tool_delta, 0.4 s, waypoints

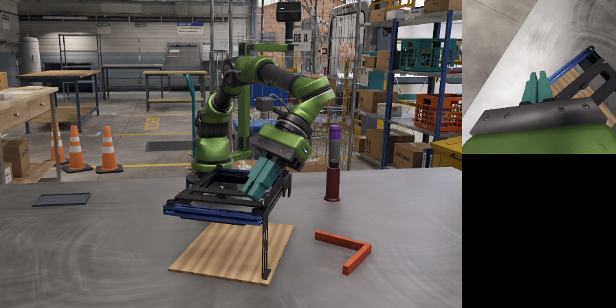R 40 242 757, -54 77 -34, -68 -16 72, 6. Camera 431, 0 22 97, 100 0 0

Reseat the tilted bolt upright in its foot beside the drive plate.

R498489493499530511494
